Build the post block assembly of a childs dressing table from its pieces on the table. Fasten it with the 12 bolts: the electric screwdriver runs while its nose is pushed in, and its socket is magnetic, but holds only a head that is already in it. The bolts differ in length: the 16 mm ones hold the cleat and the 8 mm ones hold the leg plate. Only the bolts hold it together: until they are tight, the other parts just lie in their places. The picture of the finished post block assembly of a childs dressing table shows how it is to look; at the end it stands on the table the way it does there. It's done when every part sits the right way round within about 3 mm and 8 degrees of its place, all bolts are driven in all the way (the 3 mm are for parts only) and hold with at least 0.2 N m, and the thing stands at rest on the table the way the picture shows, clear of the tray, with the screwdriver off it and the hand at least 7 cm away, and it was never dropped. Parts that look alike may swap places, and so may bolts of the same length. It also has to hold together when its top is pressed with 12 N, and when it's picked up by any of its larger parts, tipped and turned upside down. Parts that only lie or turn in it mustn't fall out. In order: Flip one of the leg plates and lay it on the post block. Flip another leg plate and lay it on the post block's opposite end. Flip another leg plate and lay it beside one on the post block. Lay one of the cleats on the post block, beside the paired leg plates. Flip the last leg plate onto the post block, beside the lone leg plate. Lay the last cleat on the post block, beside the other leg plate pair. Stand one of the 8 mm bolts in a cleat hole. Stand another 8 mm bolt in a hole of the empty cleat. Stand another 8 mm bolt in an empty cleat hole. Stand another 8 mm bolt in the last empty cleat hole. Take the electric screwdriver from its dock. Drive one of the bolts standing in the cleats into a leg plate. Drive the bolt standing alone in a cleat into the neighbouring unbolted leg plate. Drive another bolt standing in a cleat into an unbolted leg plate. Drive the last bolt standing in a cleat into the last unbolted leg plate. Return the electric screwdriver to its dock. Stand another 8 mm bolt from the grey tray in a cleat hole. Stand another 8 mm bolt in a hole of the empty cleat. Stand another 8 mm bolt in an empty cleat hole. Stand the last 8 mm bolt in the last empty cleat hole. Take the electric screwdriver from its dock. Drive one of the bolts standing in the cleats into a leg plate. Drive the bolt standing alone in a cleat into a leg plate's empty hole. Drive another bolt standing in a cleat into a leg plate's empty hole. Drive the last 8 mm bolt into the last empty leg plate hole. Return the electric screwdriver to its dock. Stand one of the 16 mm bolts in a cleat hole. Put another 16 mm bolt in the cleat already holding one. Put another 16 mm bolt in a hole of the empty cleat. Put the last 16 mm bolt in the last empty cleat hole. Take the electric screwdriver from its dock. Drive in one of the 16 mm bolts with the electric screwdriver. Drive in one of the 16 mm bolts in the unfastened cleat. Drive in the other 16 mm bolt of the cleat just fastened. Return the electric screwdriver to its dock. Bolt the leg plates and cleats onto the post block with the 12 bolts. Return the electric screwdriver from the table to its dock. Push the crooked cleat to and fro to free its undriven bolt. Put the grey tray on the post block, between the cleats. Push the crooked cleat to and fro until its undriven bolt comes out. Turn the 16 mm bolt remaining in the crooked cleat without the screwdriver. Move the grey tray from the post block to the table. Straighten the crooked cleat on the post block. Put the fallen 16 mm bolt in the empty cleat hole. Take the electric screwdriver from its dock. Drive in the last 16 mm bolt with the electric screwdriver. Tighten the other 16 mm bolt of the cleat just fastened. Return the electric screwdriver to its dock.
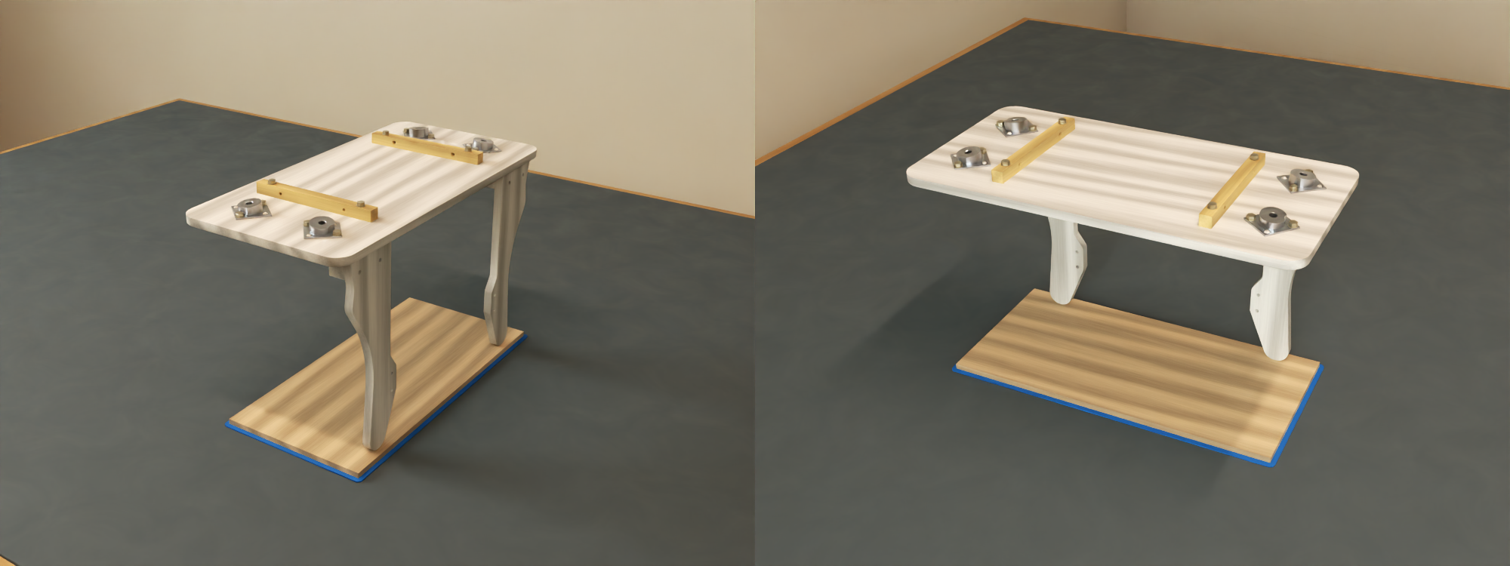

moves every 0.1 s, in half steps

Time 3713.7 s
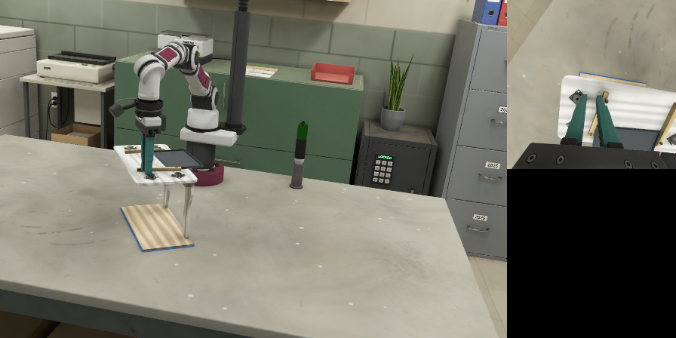C519 R443617577500600501452499588017

R497500500
hold
hold
hold
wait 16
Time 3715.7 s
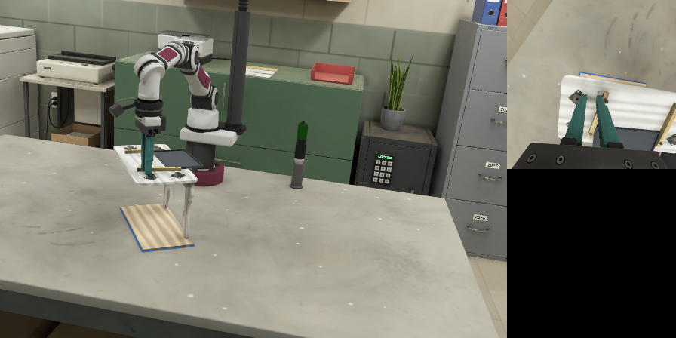C519 R443617577500600501452499588017

hold
hold
hold
hold
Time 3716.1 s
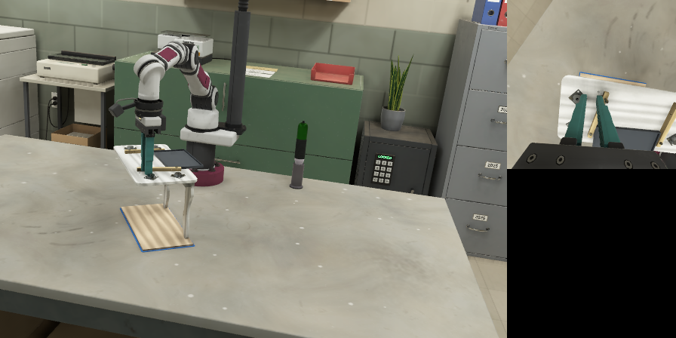C519 R443617577500600501452499588018

hold
hold
hold
hold
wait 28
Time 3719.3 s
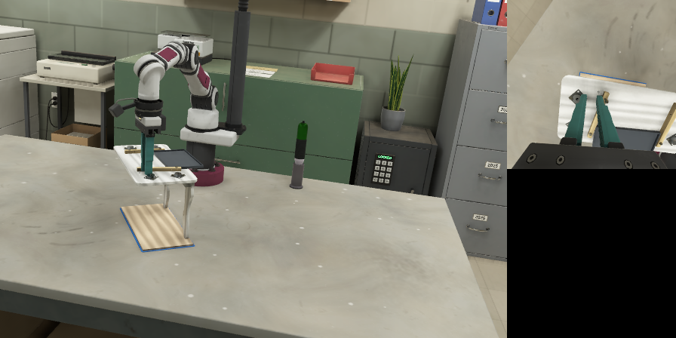C519 R443617577500600501452499588018

hold
hold
hold
hold
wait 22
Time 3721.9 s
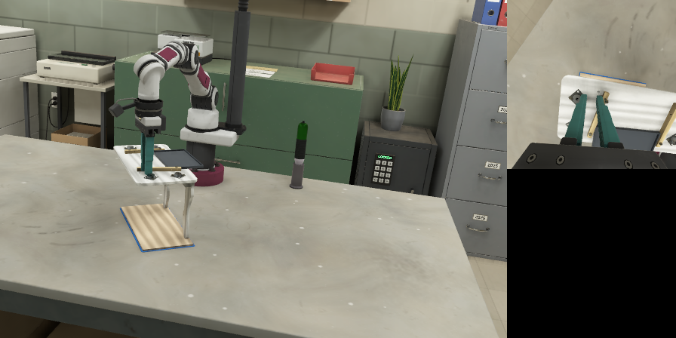C519 R443617577500600501452499588017

hold
hold
hold
hold
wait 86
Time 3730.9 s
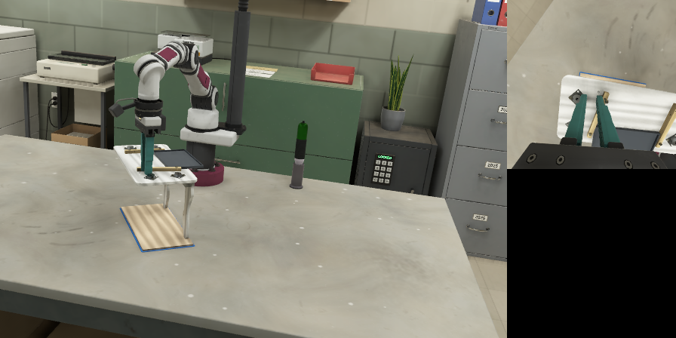C519 R443617577500600501452499587018

hold
hold
hold
hold
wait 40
